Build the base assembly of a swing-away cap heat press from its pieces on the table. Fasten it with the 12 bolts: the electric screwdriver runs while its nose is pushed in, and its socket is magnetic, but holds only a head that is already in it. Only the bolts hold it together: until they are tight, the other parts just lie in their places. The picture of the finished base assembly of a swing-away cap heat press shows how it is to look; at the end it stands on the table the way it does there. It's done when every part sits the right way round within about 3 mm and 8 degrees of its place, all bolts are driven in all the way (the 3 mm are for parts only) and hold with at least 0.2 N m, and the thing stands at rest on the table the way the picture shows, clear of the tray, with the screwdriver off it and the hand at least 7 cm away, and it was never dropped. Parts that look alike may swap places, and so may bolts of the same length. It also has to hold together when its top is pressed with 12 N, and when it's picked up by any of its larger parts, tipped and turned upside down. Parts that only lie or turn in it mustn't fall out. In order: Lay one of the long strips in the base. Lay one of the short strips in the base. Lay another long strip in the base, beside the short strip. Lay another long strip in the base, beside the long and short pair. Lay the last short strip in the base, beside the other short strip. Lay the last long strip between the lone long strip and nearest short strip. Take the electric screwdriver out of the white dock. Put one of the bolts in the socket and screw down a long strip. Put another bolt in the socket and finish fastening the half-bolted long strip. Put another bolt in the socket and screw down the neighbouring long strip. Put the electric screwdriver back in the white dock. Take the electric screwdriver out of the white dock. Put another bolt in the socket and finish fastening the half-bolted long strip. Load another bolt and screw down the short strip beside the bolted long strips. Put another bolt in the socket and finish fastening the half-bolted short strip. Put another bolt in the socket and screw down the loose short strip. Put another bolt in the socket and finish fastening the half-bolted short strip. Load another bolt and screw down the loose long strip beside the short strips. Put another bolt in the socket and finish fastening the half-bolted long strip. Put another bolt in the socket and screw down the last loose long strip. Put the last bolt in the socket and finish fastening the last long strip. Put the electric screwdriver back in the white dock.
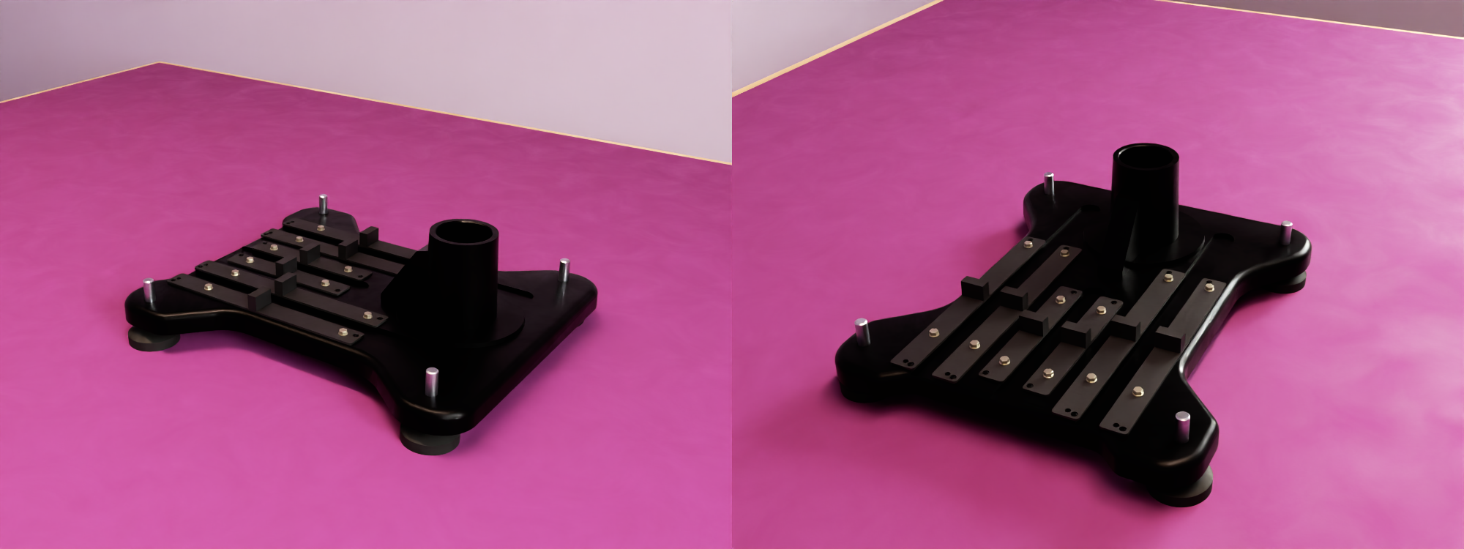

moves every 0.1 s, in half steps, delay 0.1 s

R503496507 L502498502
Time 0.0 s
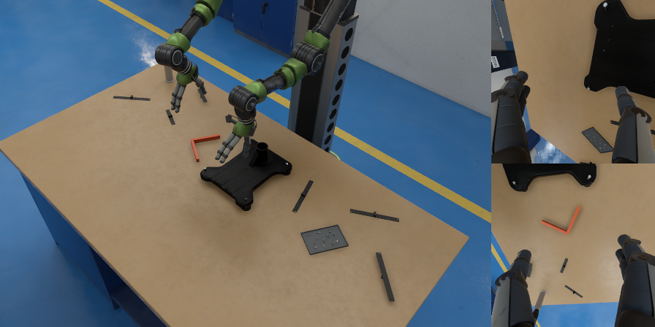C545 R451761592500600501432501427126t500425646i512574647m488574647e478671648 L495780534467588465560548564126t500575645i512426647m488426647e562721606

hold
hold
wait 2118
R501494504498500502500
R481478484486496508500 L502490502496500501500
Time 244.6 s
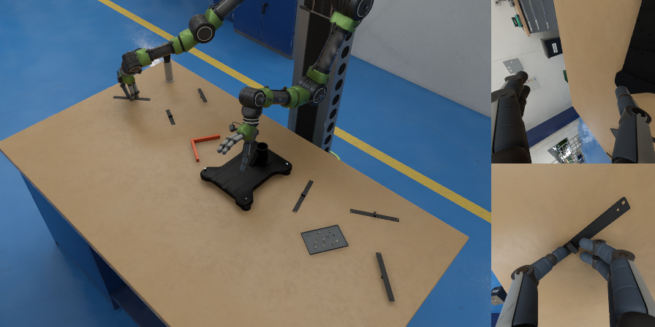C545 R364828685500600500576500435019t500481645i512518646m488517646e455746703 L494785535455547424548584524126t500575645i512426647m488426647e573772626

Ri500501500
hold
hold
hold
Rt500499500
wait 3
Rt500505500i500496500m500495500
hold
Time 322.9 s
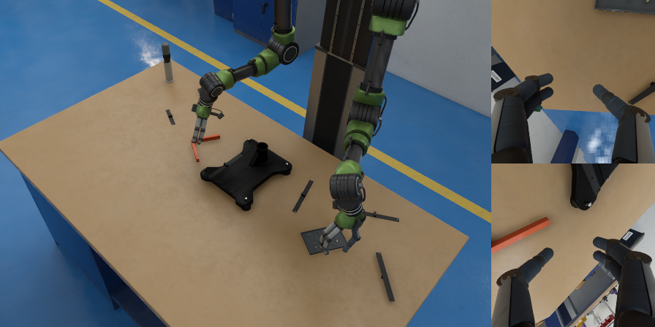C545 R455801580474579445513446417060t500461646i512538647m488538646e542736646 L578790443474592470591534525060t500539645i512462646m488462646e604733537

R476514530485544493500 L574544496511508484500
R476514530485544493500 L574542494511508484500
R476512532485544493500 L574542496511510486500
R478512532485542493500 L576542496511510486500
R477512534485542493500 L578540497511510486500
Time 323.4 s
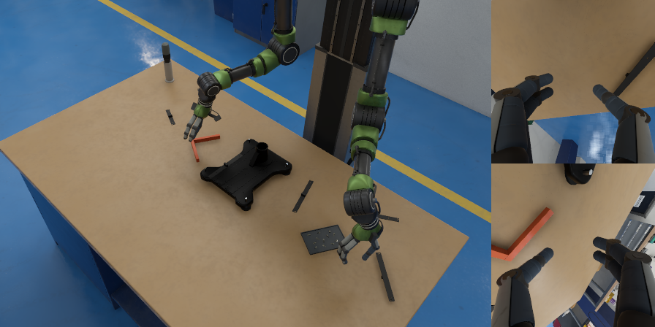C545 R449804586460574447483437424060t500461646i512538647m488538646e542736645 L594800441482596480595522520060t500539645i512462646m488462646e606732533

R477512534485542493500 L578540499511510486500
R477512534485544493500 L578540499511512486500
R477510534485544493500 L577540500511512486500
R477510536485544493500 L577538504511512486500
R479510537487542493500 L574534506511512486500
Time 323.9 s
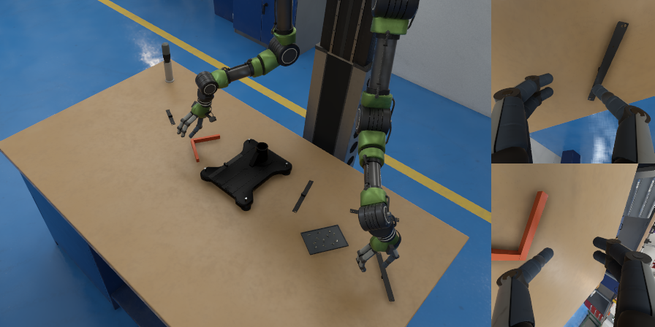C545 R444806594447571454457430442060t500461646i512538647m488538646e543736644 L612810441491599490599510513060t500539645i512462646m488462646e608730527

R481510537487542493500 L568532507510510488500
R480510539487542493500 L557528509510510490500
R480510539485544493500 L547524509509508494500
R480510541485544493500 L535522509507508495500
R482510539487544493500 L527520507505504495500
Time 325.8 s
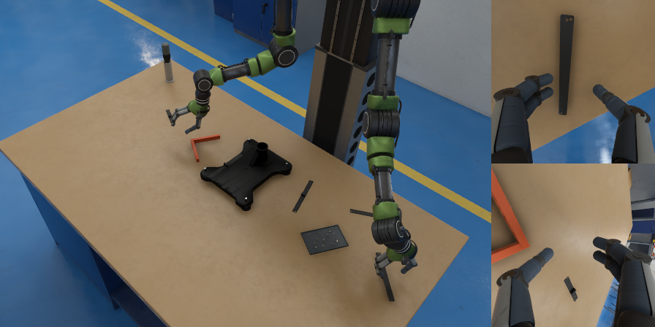C545 R436811610432570478430429492060t500461646i512538647m488538646e542737642 L628821443500600500600500504060t500539645i512462646m488462646e612726519

R491506535489536494500
R490508541487540493500
R490508541485542493500
R492508541485544493500
R494508542485544493500
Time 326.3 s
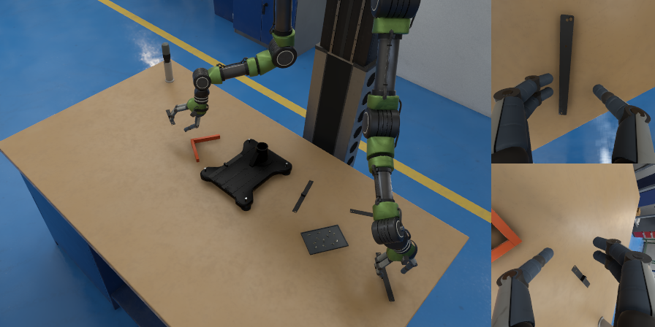C545 R434812617431572491428433518060t500461646i512538647m488538646e541737641 L628821443500600500600500504060t500539645i512462646m488462646e612726519

R496508542485542491500
R496508542487542491500
R496508540487542491500
R498508540487544493500
R498506540485544493500
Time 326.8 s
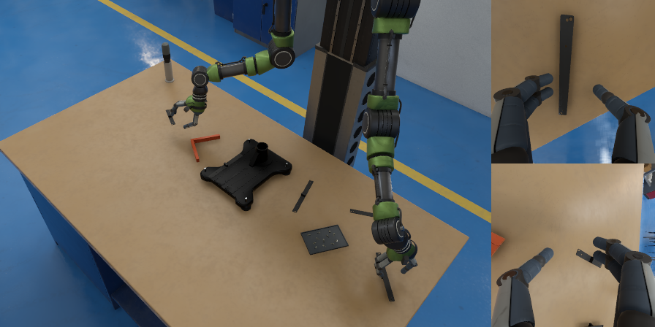C545 R433814626435576505435441548060t500461646i512538647m488538646e540737640 L628821443500600500600500504060t500539645i512462646m488462646e612726519

R500506541485542493500
R500506541485542493500
R500506541487542491500
R500506541487544491500
R500506543487544493500
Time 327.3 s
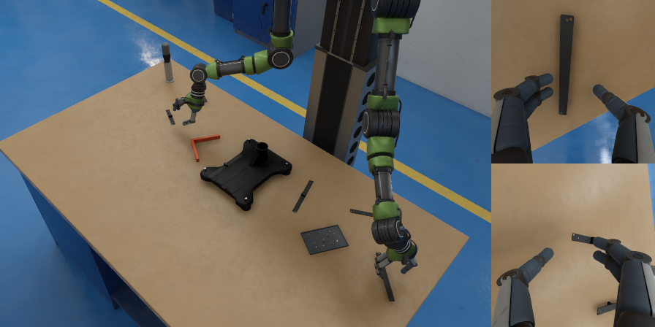C545 R433816635443581517452451573060t500461646i512538647m488538646e539737639 L628821443500600500600500504060t500539645i512462646m488462646e612726519

R504506544485542493500
R506506546485542493500
R506504546485542493500
R506504546487544493500
R506504546487544493500
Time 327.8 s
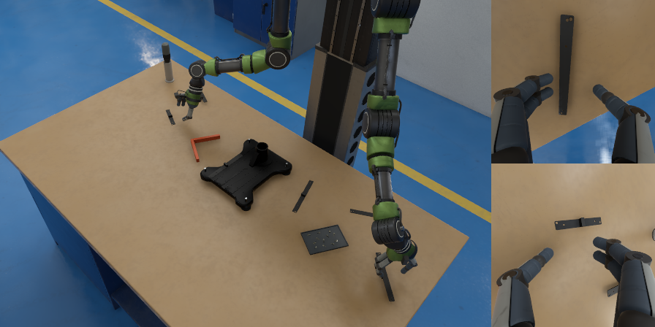C545 R434817645455586525477462590060t500461646i512538647m488538646e537737639 L628821443500600500600500504060t500539645i512462646m488462646e612726519

R505504548487544493500
R505502548487542493500
R507502548485542493500
R509502549485542493500
R509502549485544493500
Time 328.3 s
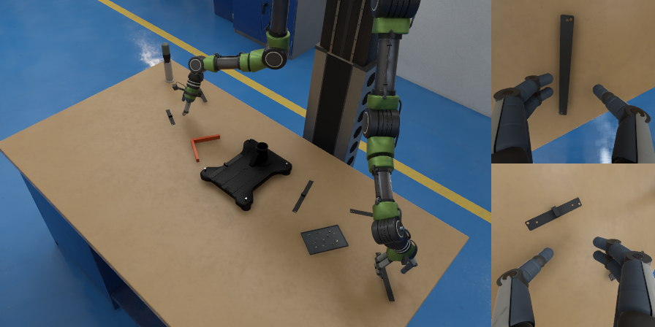C545 R435818655469591528506473596060t500461646i512538647m488538646e535737639 L628821443500600500600500504060t500539645i512462646m488462646e612726519

R509502549487544493500
R509502549487542495500
R511500549487542495500
R513500549485542495500
R513500547485544495500
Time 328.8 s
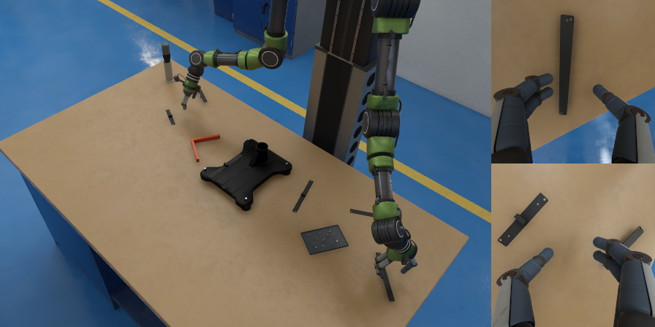C545 R438819666482595526537482591060t500461646i512538647m488538646e532737640 L628821443500600500600500504060t500539645i512462646m488462646e612726519

R513498547485544495500
R513498547485542495500
R513496547485542495500
R513498547484542497500
R515498548486542497500
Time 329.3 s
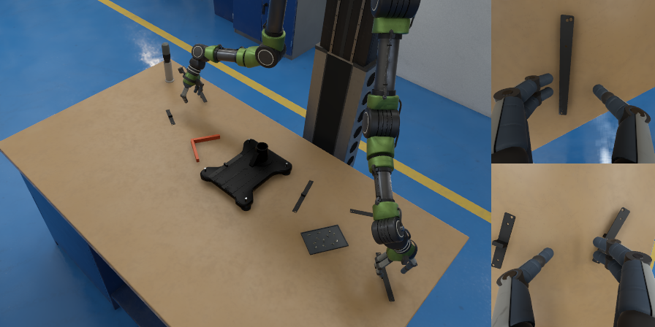C545 R441819676493598518564491576060t500461646i512538647m488538646e529737641 L628821443500600500600500504060t500539645i512462646m488462646e612726519

R517498548486542497500
R518498546484542497500
R518498546484540499500
R516498544484538499500
R517500540486536499500
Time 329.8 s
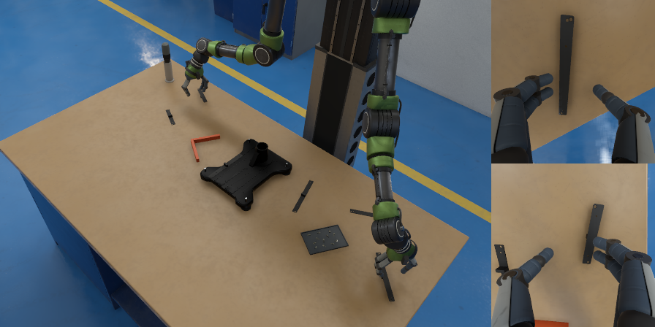C545 R445818686499600507585498553060t500461646i512538647m488538646e527737643 L628821443500600500600500504060t500539645i512462646m488462646e612726519

R512506531488530498500
R510514522492520499500
R506514513496512499500
R503510507
hold
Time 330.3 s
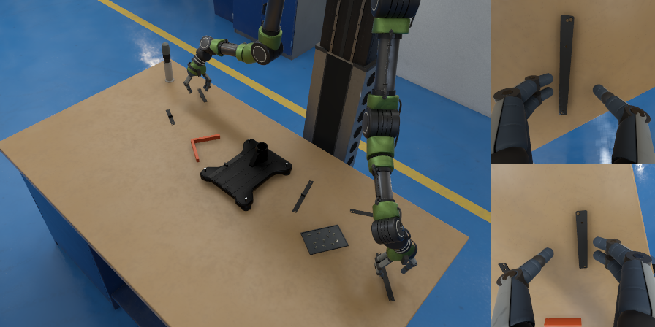C545 R447820691500600500593500537060t500461646i512538647m488538646e526737645 L628821443500600500600500504060t500539645i512462646m488462646e612726519

hold
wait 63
R502512498
R505530495
R505538495
R503536496
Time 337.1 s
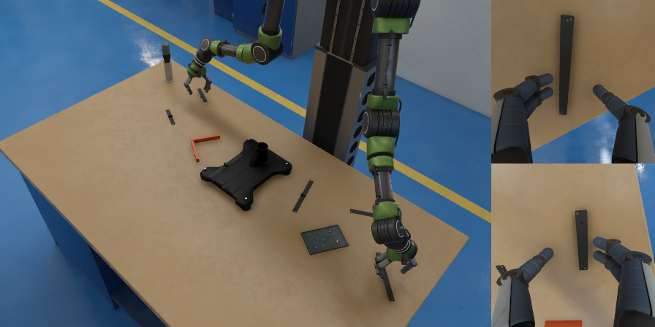C545 R447823690500600500593500536060t500461646i512538647m488538646e525737645 L628821443500600500600500504060t500539645i512462646m488462646e612726519

R498524500
R496514499
R496506499
R496502499
R496498499
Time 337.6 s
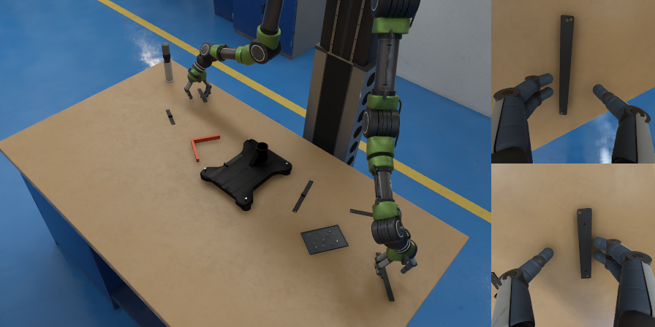C545 R447828690500600500593500536060t500461646i512538647m488538646e524736646 L628821443500600500600500504060t500539645i512462646m488462646e612726519

R494496499
R494496499
R494494499
R494496499
R492496499
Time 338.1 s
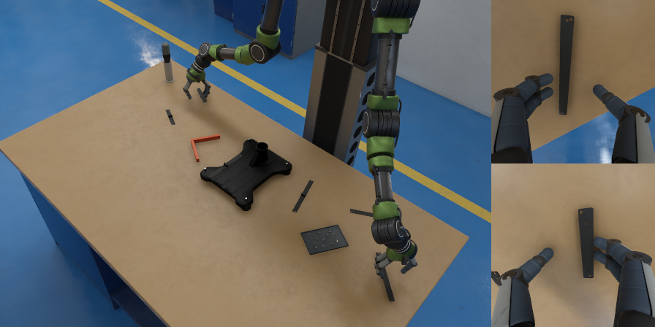C545 R446827689500600500593500536060t500461646i512538647m488538646e523736647 L628821443500600500600500504060t500539645i512462646m488462646e612726519

R490498498
R491500496
R489500496
R487500495
R485500495
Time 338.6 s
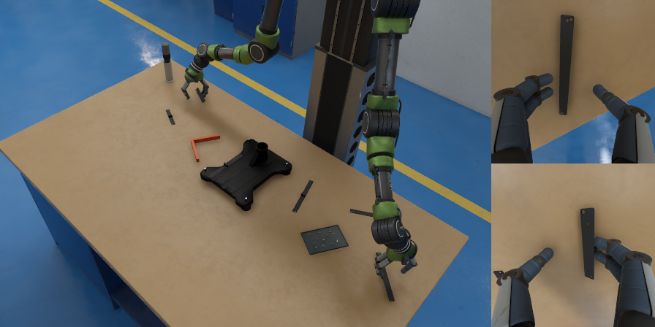C545 R443827688500600500593500536060t500461646i512538647m488538646e522736647 L628821443500600500600500504060t500539645i512462646m488462646e612726519

R487500495
R487500495
R485498495
R485498495
R486496497
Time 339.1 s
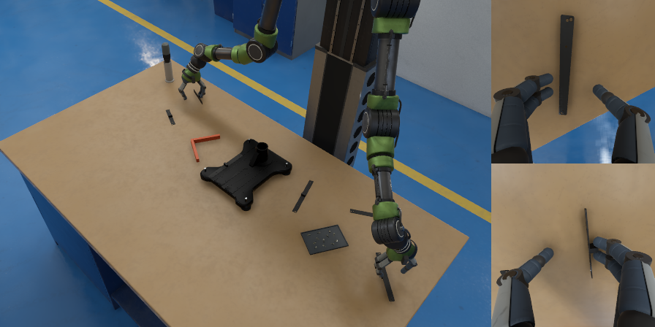C545 R440827687500600500593500536060t500461646i512538647m488538646e520736648 L628821443500600500600500504060t500539645i512462646m488462646e612726519

R488496498
R489496496
R493488497
R498478500
R509466506
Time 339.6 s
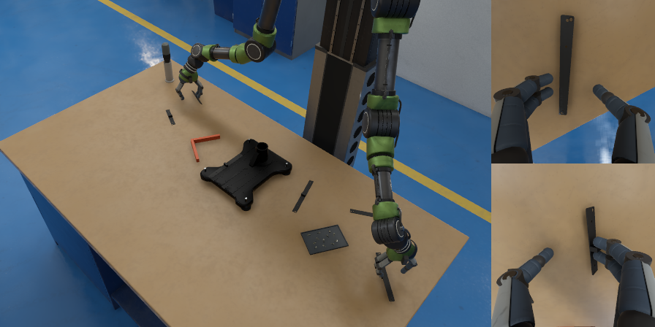C545 R437826686500600500593500536060t500461646i512538647m488538646e519736648 L628821443500600500600500504060t500539645i512462646m488462646e612726519

R523462508
R525470509
hold
R507494503
hold
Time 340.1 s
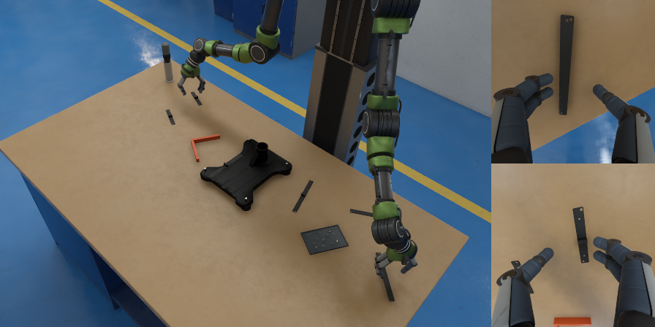C545 R440820687500600500593500536060t500461646i512538647m488538646e523736646 L628821443500600500600500504060t500539645i512462646m488462646e612726519

hold
R500500502
hold
hold
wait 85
R502494502
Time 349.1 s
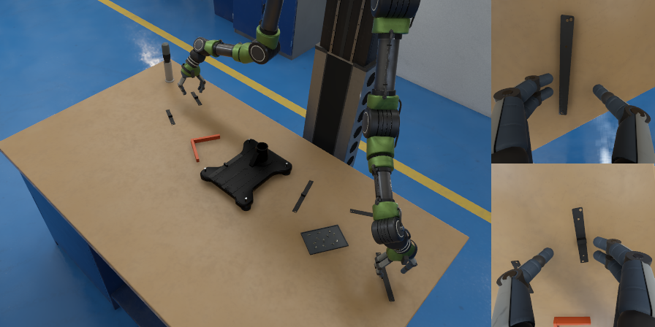C545 R440820687500600500593500536060t500461646i512538647m488538646e523736646 L628821443500600500600500504060t500539645i512462646m488462646e612726519

R502480502
R502468502500498500500
R502464502500494500500
R504470503500490500500t500506500i500494500m500494500
R504480503500484498500t500512500i500488500m500488500
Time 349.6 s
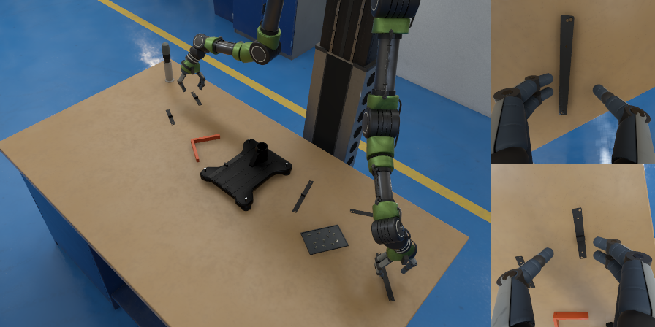C545 R440814687500600500592500538060t500461646i512538647m488538646e524736645 L628821443500600500600500504060t500539645i512462646m488462646e612726519

R506490503500478498500t500512500i500488500m500488500
R506500503500472498500t500512500i500488500m500488500
R506506503500468498500t500502499i500498499m500499500
R506510503500468498500t500510497i500492498m500493499
R506510503500468500500t500519493i500485495m500486496
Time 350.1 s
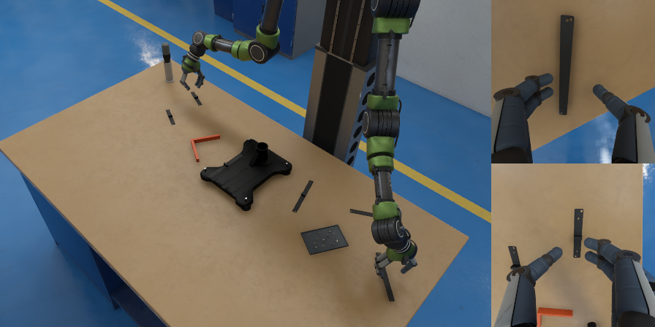C545 R441813687501600501583498555034t500475645i512525646m488526646e523736647 L628821443500600500600500504060t500539645i512462646m488462646e612726519

R506510501498468500500t500527489i500479493m500478493
R504508501498468502500t500521491i500483494
R504506501498470502500t500488505i500507503m500506503
R506506501498470502500t500482509i500513506
R506504503500472500500t500481508
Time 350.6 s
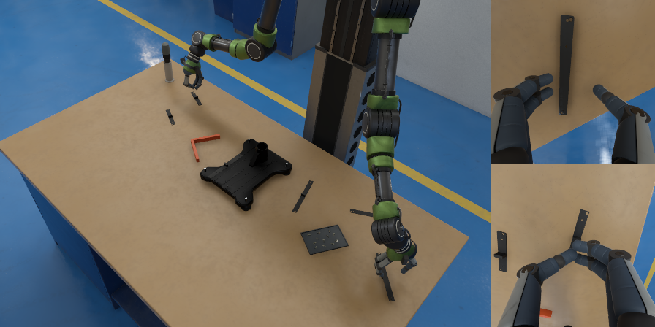C545 R442815687500600500568499574002t500492640i512511643m488511643e520736649 L628821443500600500600500504060t500539645i512462646m488462646e612726519

R505504505500472500500
R507504503500472498500t500497501
R507502503500470498500
R507502503500468498500
R507502503500466500500
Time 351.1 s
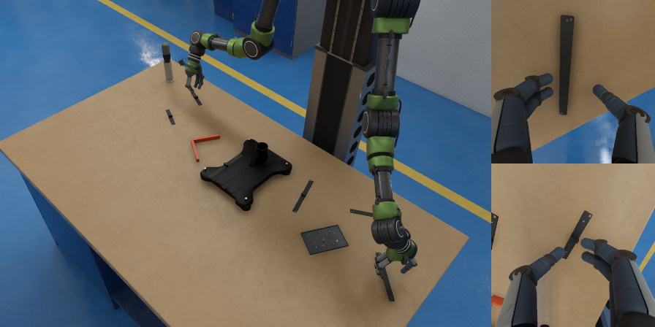C545 R444816688501600501549499587024t500479645i512520647m488520646e517735652 L628821443500600500600500504060t500539645i512462646m488462646e612726519

R507504503500466500500
R507504503498468500500
R506504503498470500500
R506504503498474500500
R506508501498478500500
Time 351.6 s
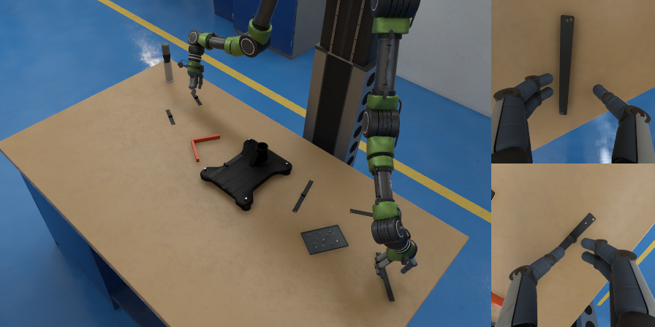C545 R445817688500600501527499596024t500479645i512520647m488520646e514734654 L628821443500600500600500504060t500539645i512462646m488462646e612726519

R504510501498484502500
R502516500500490502500
R504516501
R502512500500498500500
hold
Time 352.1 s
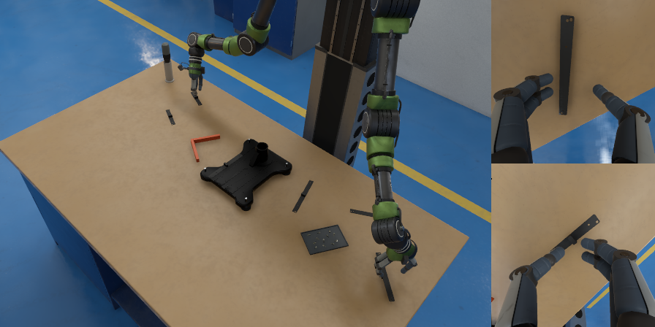C545 R445820688500600500517500599024t500479645i512520647m488520646e512733656 L628821443500600500600500504060t500539645i512462646m488462646e612726519

hold
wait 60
R502502502t500501500i500499500
R502506502t500506498i500495499m500496499
R502510500t500513495i500490497m500491497
R500512500t500517493i500486495m500486496
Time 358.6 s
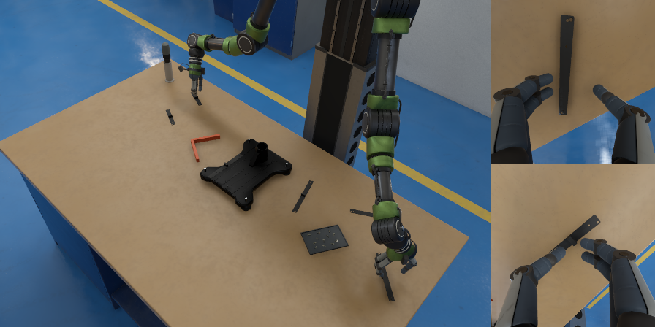C545 R445821688500600500517500599020t500481645i512518646m488519646e511733657 L628821443500600500600500504060t500539645i512462646m488462646e612726519

R500512500t500497502i500502501m500501501
R500512500
R500514500
R502514500
R502514500
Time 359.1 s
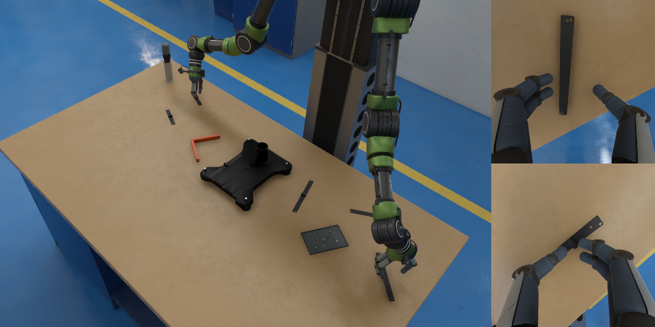C545 R445824688500600500517500599018t500482646i512517647m488517646e510732657 L628821443500600500600500504060t500539645i512462646m488462646e612726519

R502514500
R502514500
R502510502
R502508502
R500506502
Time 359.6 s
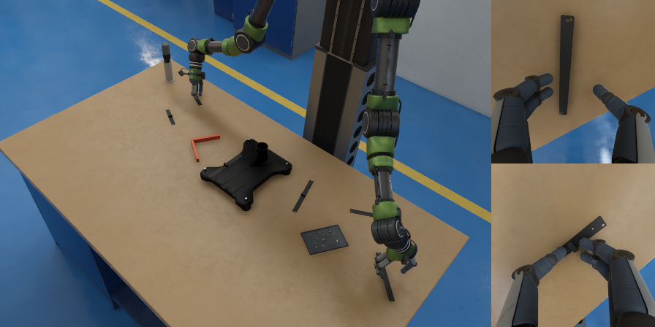C545 R445827688500600500517500599020t500481646i512518647m488518646e508732658 L628821443500600500600500504060t500539645i512462646m488462646e612726519

hold
R500504500
hold
R502504500
R502500500
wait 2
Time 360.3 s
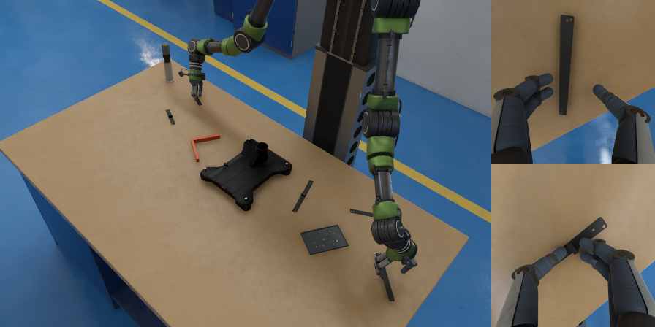C545 R445828688500600500517500599019t500481646i512518647m488518646e508732659 L628821443500600500600500504060t500539645i512462646m488462646e612726519

hold
Rt500499500
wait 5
Rt500505500i500495500m500495500
hold
Rt500505500i500495500
Rt500505500i500494500m500495500
Rt500505500i500495500m500495500
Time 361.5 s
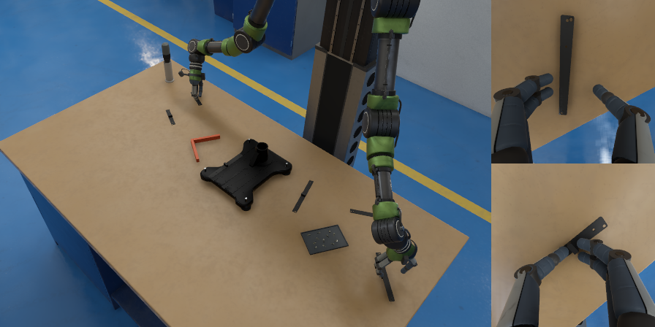C545 R445828688500600500517500599012t500485646i512514647m488514646e508732659 L628821443500600500600500504060t500539645i512462646m488462646e612726519

Rt500505500i500495500
Rt500505500i500494500m500495500
Rt500501500i500494500m500495500
Ri500499499m500495500
Rt500506497i500496497m500498498
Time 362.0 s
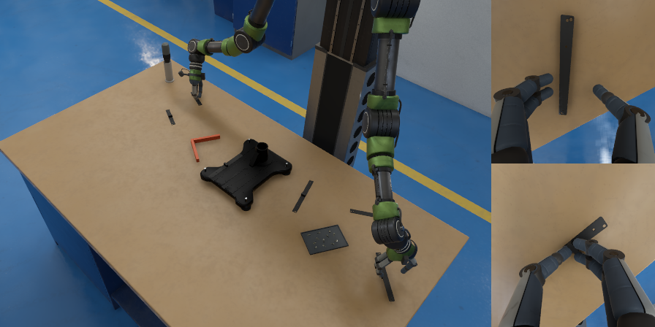C545 R445828688500600500517500599001t500489646i512508648m488507647e508732659 L628821443500600500600500504060t500539645i512462646m488462646e612726519

Rt500511495i500493496m500496497
R500500502t500514493i500489495m500494496
Rt500512494
Rt500511495
Ri500488495m500498499
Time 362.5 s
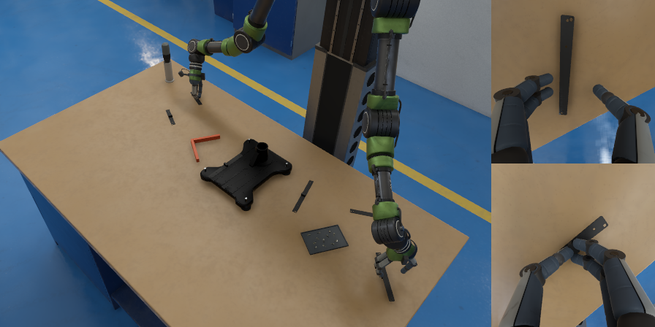C545 R445828688500600500517500599000t500492644i512508646m488502644e508732659 L628821443500600500600500504060t500539645i512462646m488462646e612726519

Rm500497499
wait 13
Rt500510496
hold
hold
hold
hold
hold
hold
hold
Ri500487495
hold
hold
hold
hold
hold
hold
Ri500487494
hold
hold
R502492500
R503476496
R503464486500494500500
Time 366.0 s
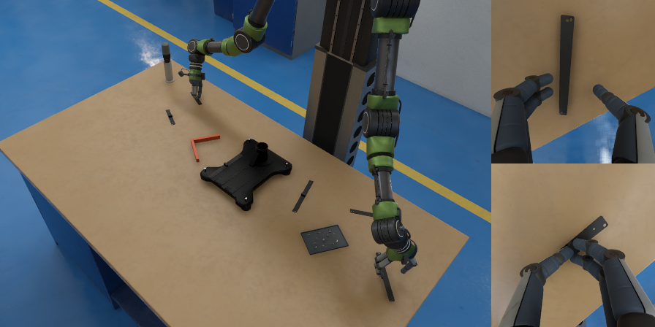C545 R445828688500600500517500599000t500492645i512508647m488502644e508732659 L628821443500600500600500504060t500539645i512462646m488462646e612726519

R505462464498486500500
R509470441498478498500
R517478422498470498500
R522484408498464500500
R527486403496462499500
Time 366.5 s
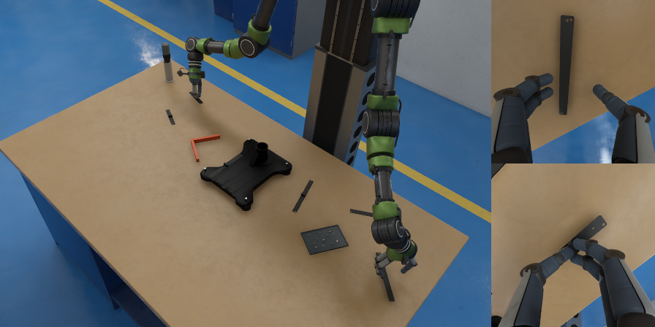C545 R446821679501600499505501600000t500492645i512508647m488502644e514734652 L628821443500600500600500504060t500539645i512462646m488462646e612726519

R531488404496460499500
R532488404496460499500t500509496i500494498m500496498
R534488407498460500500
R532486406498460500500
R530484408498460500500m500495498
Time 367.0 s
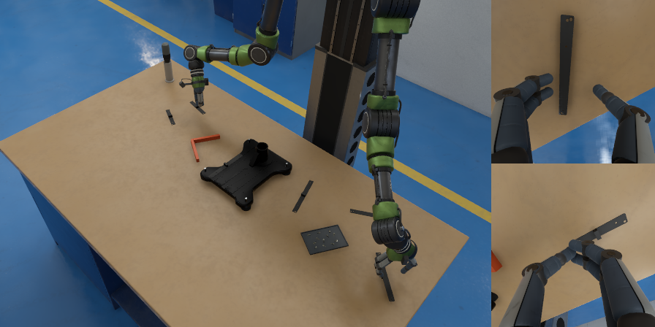C545 R452818657501600498475502597000t500496643i512503645m488503644e523736643 L628821443500600500600500504060t500539645i512462646m488462646e612726519

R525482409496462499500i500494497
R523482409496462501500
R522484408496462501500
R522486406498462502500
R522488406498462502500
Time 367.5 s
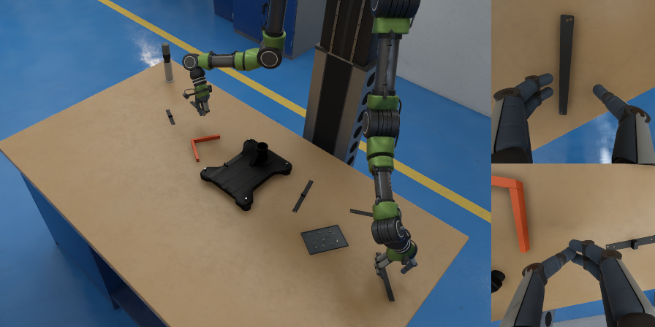C545 R458815636502600498448503585000t500496644i512503645m488503644e530737640 L628821443500600500600500504060t500539645i512462646m488462646e612726519

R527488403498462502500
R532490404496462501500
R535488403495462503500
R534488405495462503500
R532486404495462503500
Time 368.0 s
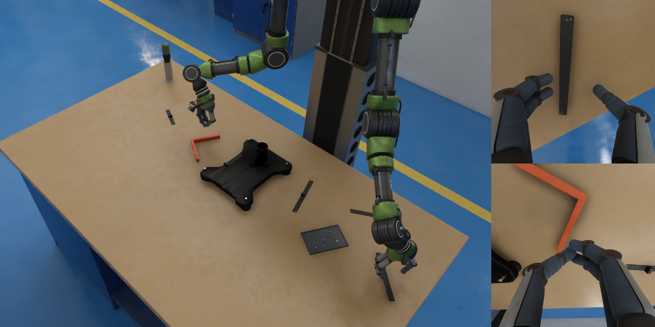C545 R464812615501600497425502566000t500496644i512503645m488503644e534737640 L628821443500600500600500504060t500539645i512462646m488462646e612726519

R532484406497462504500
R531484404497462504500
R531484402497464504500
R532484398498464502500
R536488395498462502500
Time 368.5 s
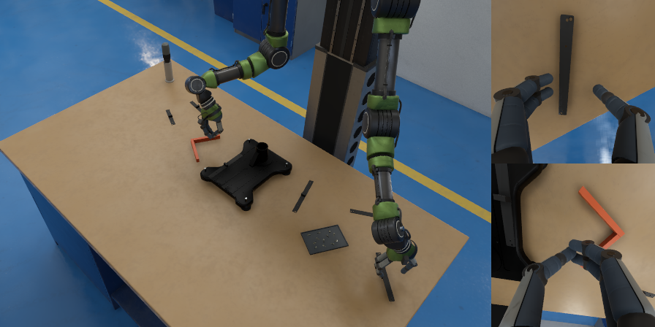C545 R471809593498600496409500542000t500496644i512503645m488503644e532737639 L628821443500600500600500504060t500539645i512462646m488462646e612726519

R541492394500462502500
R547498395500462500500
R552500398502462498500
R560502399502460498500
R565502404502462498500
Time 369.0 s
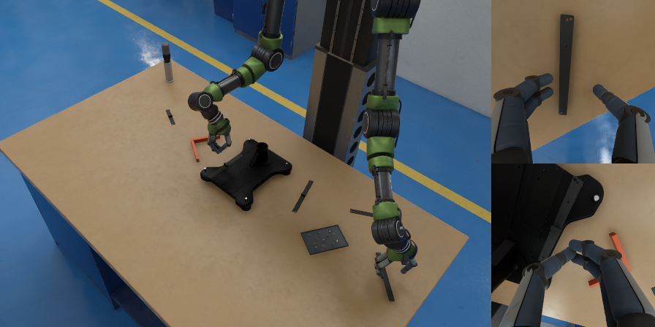C545 R480808569499600497401499514000t500496644i512503645m488503644e525736632 L628821443500600500600500504060t500539645i512462646m488462646e612726519

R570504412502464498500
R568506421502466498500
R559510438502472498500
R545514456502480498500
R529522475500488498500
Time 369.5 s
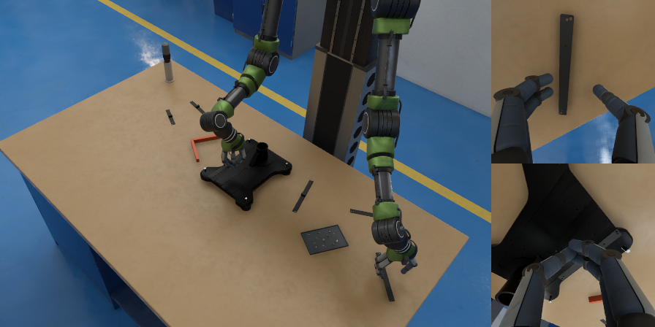C545 R495809550499600500401499486000t500496644i512503645m488503644e521734620 L628821443500600500600500504060t500539645i512462646m488462646e612726519

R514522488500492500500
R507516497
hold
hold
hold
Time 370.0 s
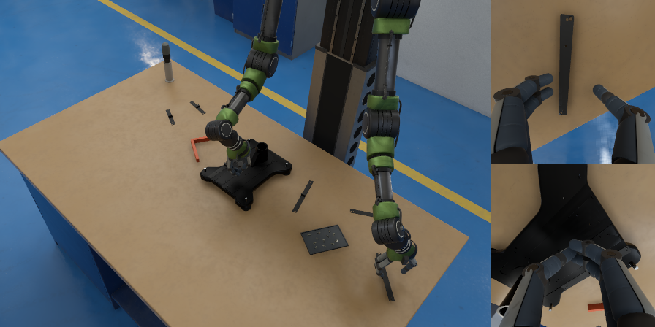C545 R498813546499600501402500480000t500496644i512503645m488503644e520733616 L628821443500600500600500504060t500539645i512462646m488462646e612726519

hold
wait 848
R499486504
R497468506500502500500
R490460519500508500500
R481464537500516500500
